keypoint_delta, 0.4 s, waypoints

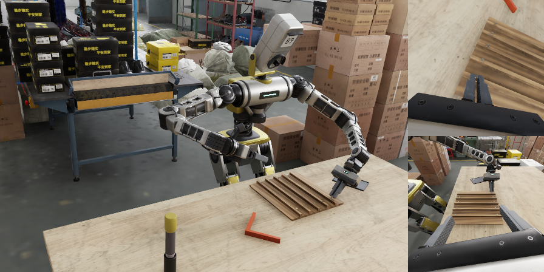R 230 656 1350, 78 46 43, 56 -20 -80, 100. L 597 856 1420, -55 75 -38, -63 -6 78, 6. Base. Camera 897, 2 39 92, 100 -5 0

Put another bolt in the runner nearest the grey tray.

R500500500 L500502500504500496497499505
